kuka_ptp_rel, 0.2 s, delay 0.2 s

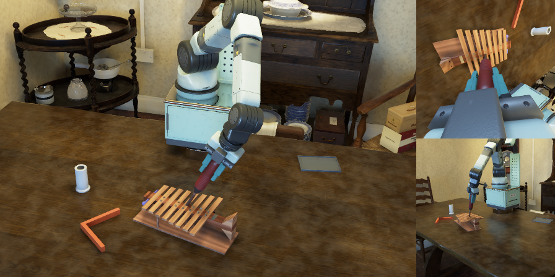R joints -41 45 -21 92 -6 61 42, 454 114 213, -10 -42 -90, -22 -87 43, 32. Camera 1684 339 1072, -84 -16 -51, -21 98 4

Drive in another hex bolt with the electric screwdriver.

PTP_REL {A1 8.42, A2 -6.39, A3 3.52, A4 6.50, A5 5.13, A6 -7.90, A7 -9.10}
GRIP(0.0)
